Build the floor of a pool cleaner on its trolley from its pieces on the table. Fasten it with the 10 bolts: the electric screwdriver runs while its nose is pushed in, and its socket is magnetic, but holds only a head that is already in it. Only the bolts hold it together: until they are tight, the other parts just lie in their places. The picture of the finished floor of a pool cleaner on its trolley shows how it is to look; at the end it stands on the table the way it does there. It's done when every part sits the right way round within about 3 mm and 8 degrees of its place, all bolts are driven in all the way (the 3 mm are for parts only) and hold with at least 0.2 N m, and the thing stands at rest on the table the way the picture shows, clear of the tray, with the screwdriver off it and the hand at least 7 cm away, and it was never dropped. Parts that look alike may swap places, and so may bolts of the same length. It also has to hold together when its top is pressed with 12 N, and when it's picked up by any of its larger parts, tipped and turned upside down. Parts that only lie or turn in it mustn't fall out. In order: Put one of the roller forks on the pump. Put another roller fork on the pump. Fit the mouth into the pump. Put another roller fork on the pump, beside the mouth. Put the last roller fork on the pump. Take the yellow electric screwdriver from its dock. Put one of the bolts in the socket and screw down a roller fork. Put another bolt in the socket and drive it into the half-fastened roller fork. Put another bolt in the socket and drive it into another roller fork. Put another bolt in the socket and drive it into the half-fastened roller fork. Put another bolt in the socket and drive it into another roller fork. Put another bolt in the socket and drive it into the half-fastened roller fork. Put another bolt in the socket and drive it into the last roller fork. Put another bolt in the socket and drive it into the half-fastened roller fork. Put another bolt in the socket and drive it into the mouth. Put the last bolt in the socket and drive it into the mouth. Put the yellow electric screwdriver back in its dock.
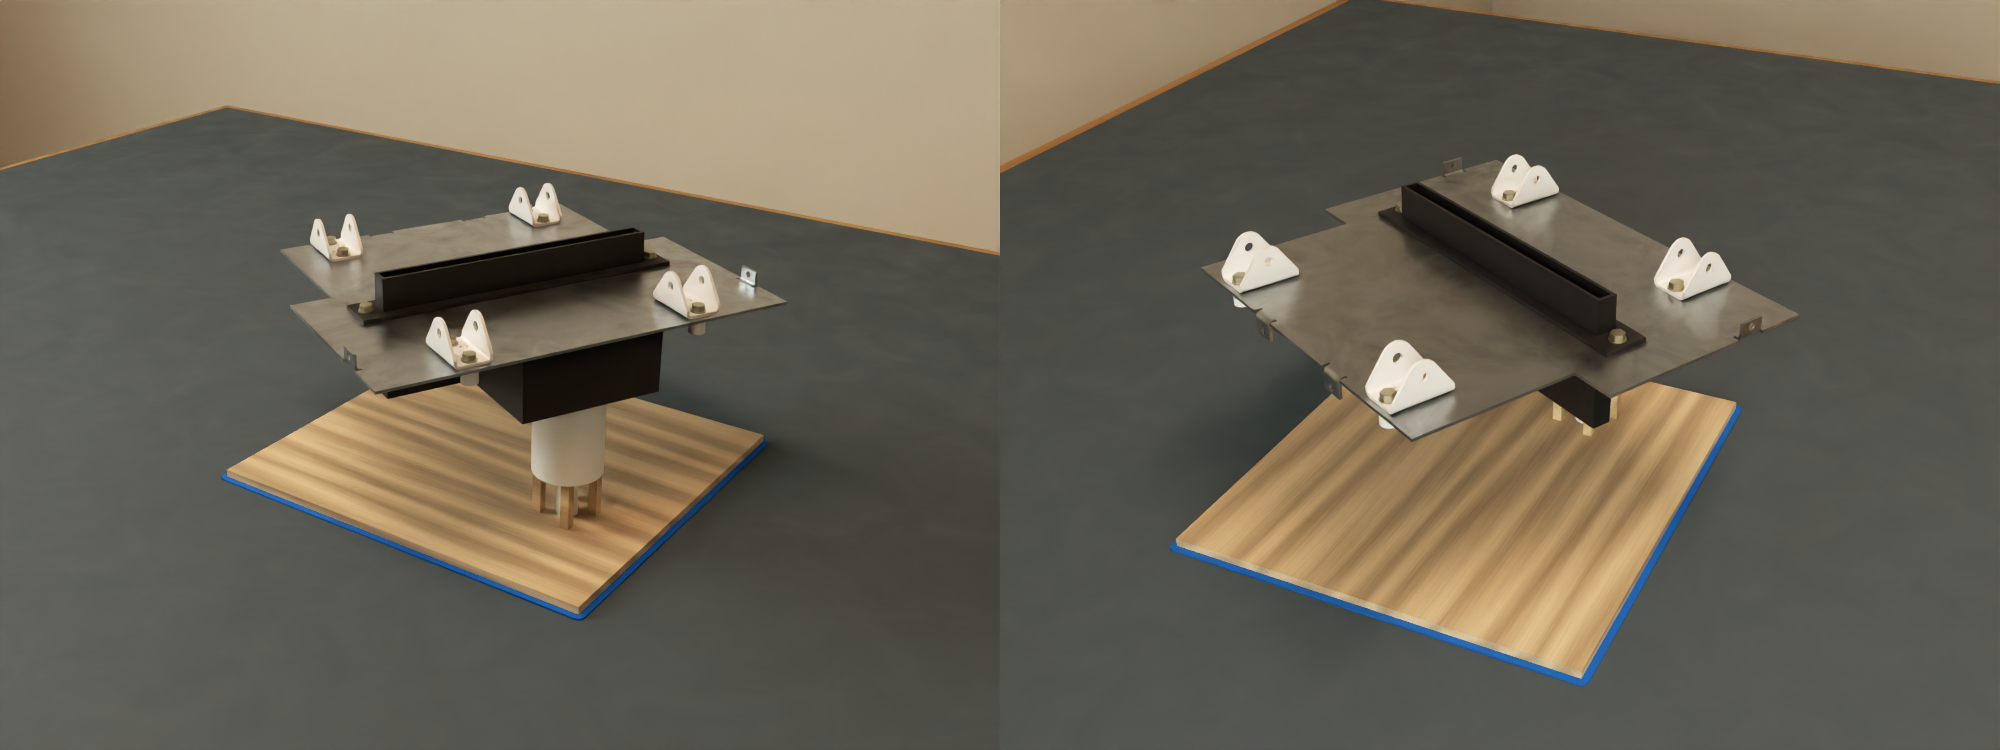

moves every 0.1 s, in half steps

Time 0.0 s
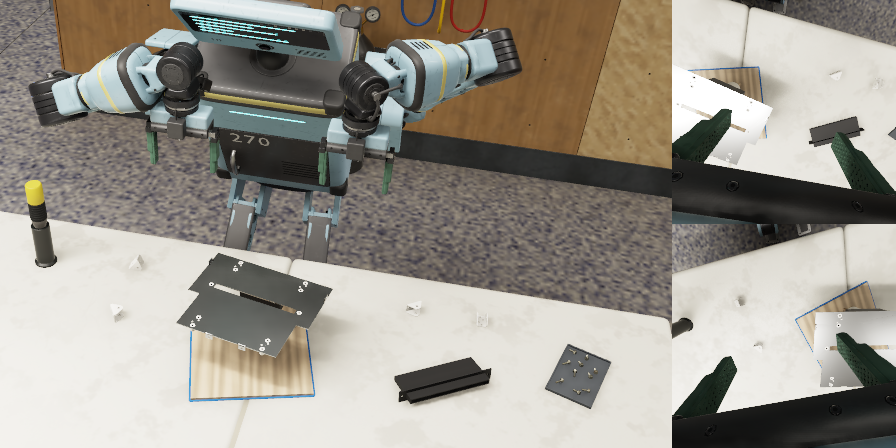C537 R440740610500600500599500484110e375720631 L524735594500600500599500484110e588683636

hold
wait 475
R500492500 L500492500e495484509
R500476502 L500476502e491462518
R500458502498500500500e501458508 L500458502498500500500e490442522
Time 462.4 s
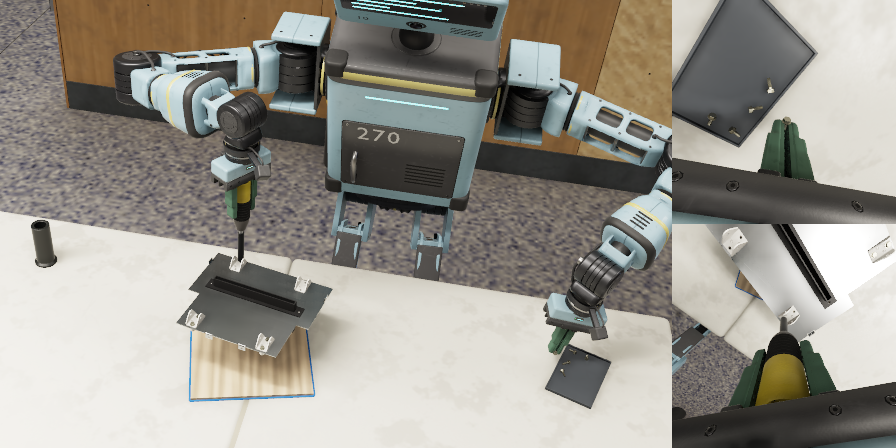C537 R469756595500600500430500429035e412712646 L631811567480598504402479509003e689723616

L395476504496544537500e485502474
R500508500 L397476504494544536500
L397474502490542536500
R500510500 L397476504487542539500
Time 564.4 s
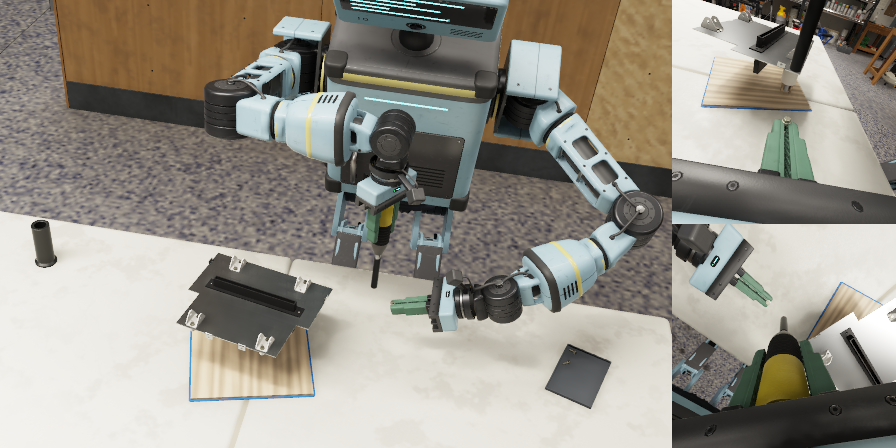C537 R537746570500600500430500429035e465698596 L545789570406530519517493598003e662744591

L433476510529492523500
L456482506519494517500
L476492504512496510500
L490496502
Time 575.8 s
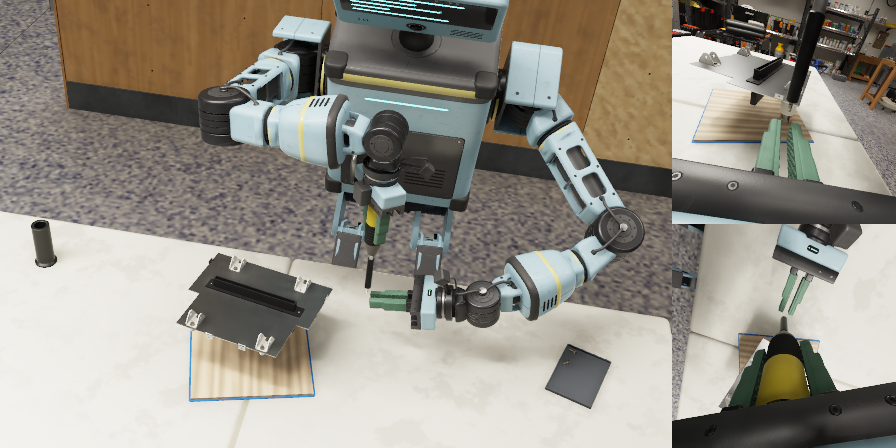C537 R533745570500600500543500410035e461701597 L536786570402516516516499599009e656755593

R435468512
R425480513
R419490514e432498539
R417500515
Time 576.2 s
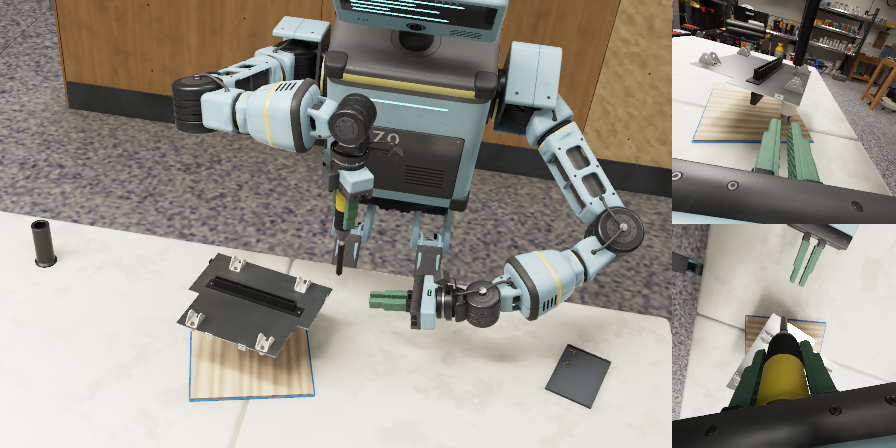C537 R517741573500600500543500410035e447700604 L536786570402516516516499599009e656755593

R420508516
R435516513
R453522508
R474520503
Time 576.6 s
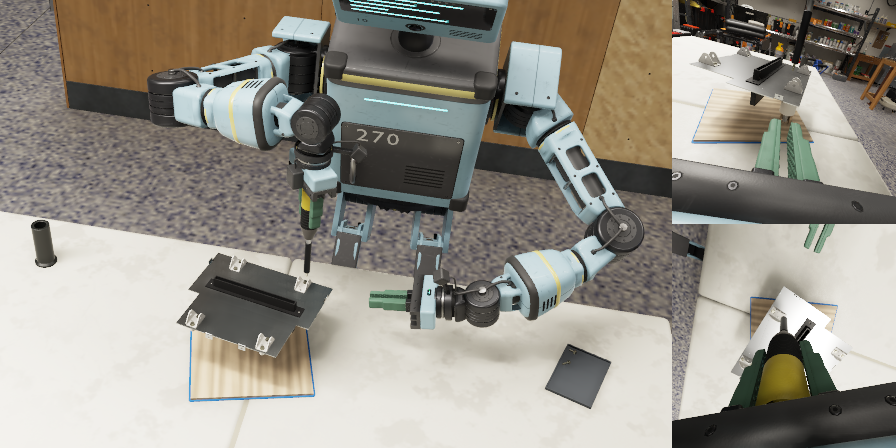C537 R503743576500600500543500410035e436704612 L536786570402516516516499599009e656755593

R490514502
R498508502
hold
hold
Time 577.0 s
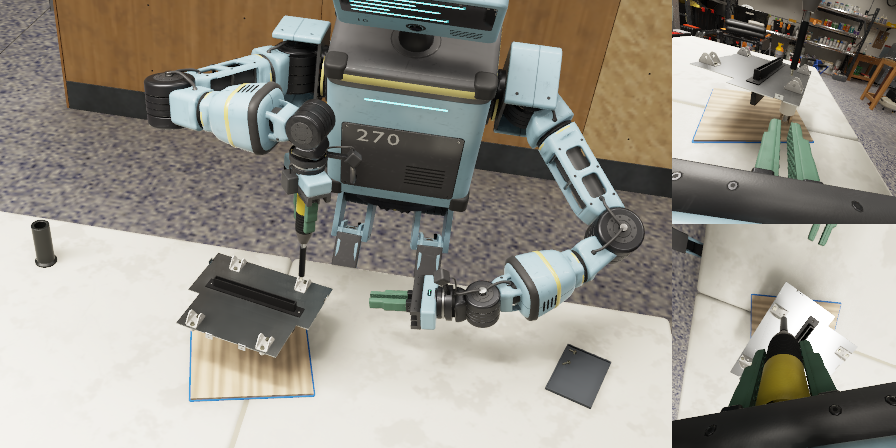C537 R501747576500600500543500410035e435705613 L536786570402516516516499599009e656755593

hold
hold
R500498500
hold
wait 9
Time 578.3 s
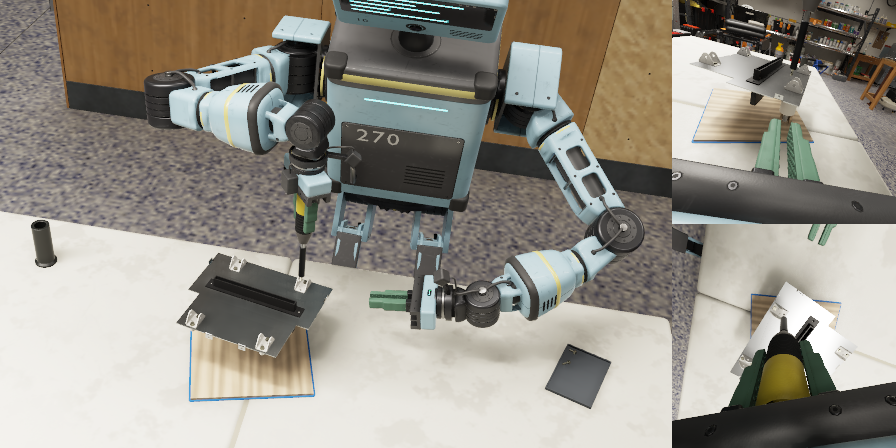C537 R501747576500600500543500410035e435705613 L536786570402516516516499599009e656755593

hold
hold
hold
hold
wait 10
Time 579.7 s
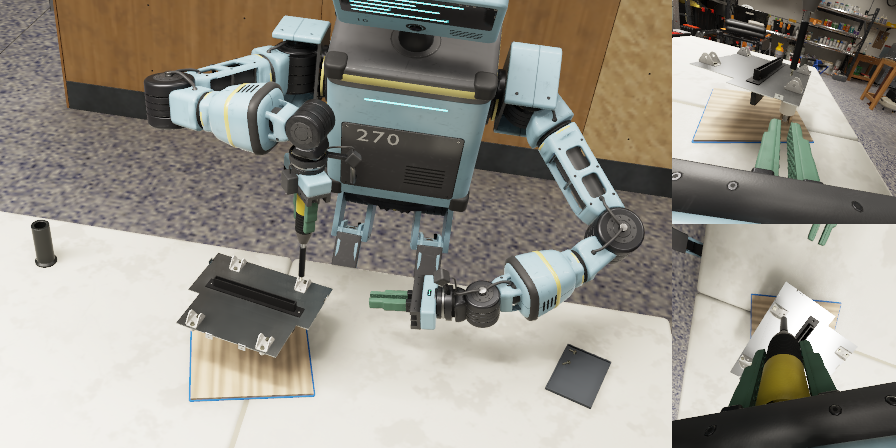C537 R501747576500600500543500410035e435705613 L536786570402516516516499599009e656755593

hold
hold
hold
hold
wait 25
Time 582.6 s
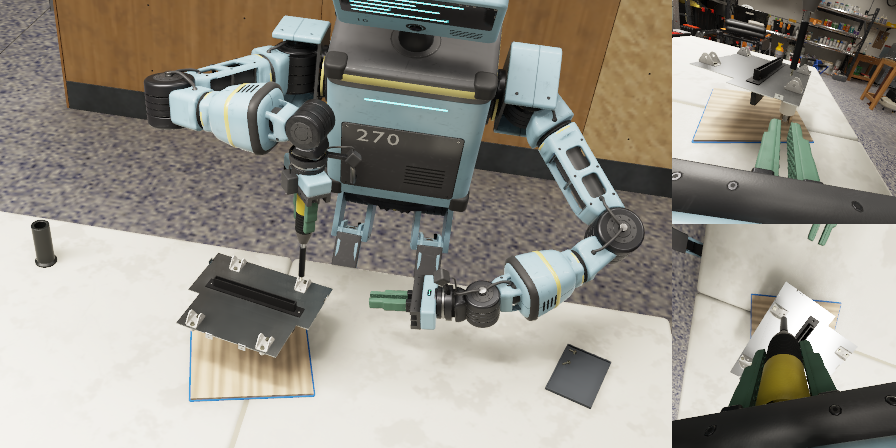C537 R501747576500600500543500410035e435705613 L536786570402516516516499599009e656755593

hold
hold
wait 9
R500502500
R500512500
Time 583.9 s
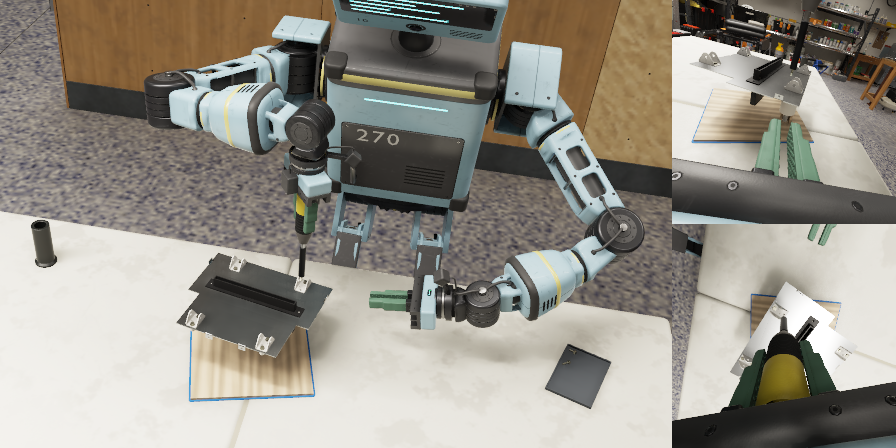C537 R501747576500600500543500410035e435705613 L536786570402516516516499599009e656755593

R502520500
R502520500
R500516502
R500512502
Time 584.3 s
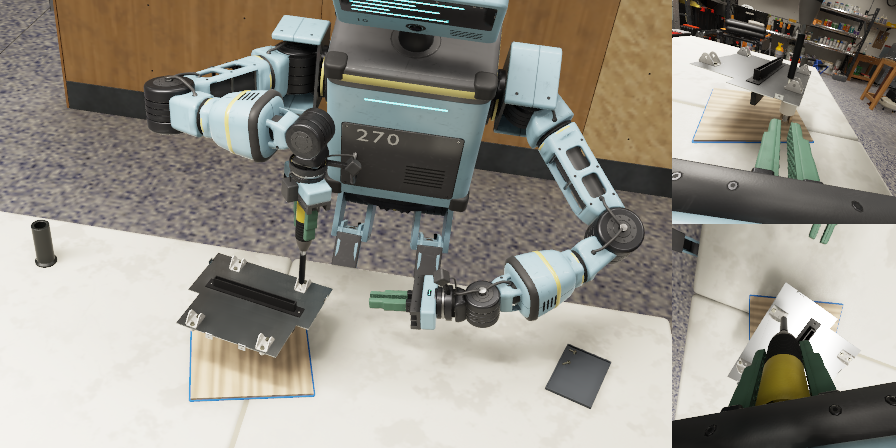C537 R501751576500600500543500410035e434708613 L536786570402516516516499599009e656755593

R500508500
R500506500
R500504500
R500502500
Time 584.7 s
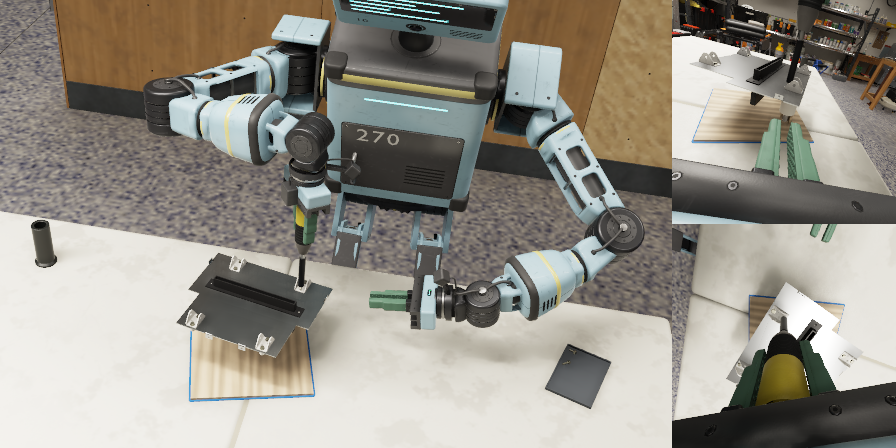C537 R501753576500600500543500410035e434709613 L536786570402516516516499599009e656755593

R500502500e498494502
hold
hold
hold
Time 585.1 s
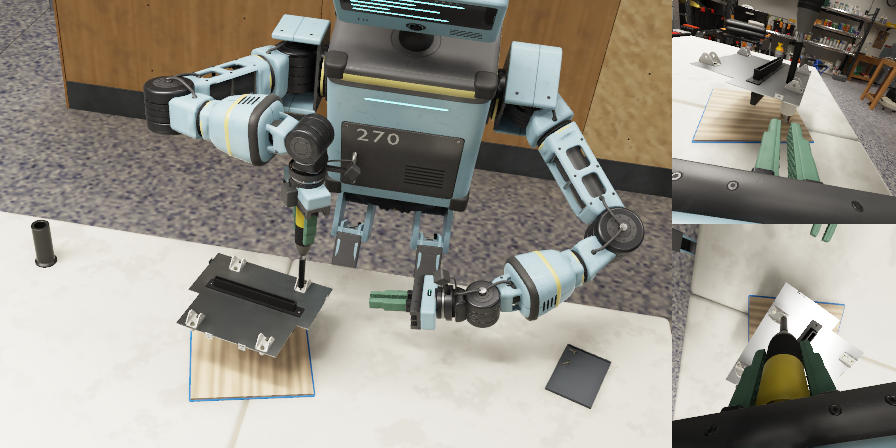C537 R501754576500600500543500410035e434708613 L536786570402516516516499599009e656755593

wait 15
R500504500
R500508500
R500510500
R500510498
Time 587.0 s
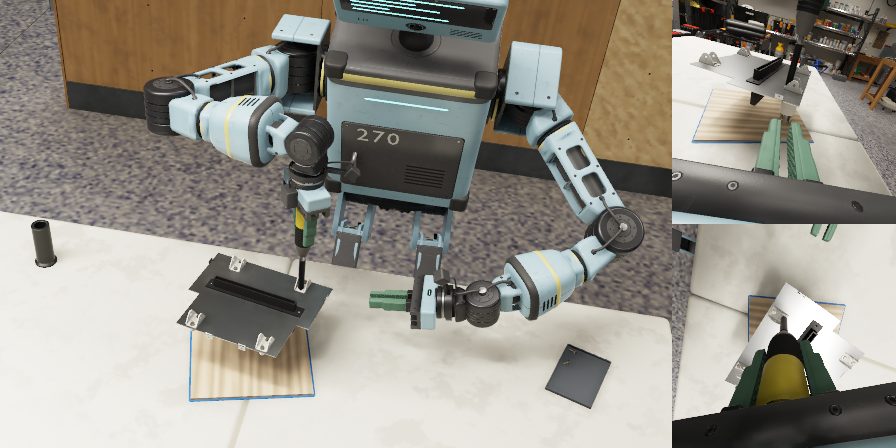C537 R501755576500600500543500410035e434709613 L536786570402516516516499599009e656755593

R500512498
R500512498 L500500500
hold
R500510500
